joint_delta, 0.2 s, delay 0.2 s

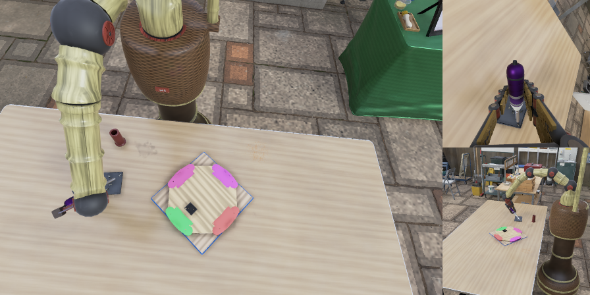R joints 5 59 25 59 -40 55 -108, 671 -208 92, -22 -51 -83, -70 -51 50, 34. Torso joints 367. Base. Camera 858 241 959, -45 4 -89, -7 99 8

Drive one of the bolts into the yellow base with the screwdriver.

R521565448449593515292487
